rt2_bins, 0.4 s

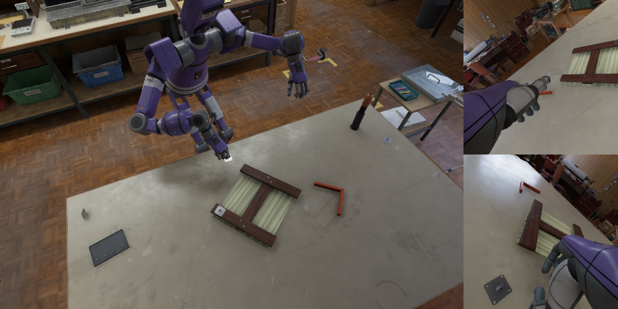R 504 -183 76, 0 -1 -100, 99 14 0, 14, tips 17 27 106, 17 68 108, 6 43 74, -10 40 66. L 561 210 294, 0 0 -100, -94 34 1, 0, tips 65 -96 80, 23 -81 105, 5 -84 111, -13 -79 106. Base. Camera 1206 -579 1119, -51 33 -79, 60 80 -5

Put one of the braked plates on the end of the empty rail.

0 115 135 106 128 127 119 219 128 128 128 128 128 128 128 128 128 128 128 128 128 128 128 128 128 128 255 128 128 128 128 128 128 128 128 128 128 128 128 128 128 128
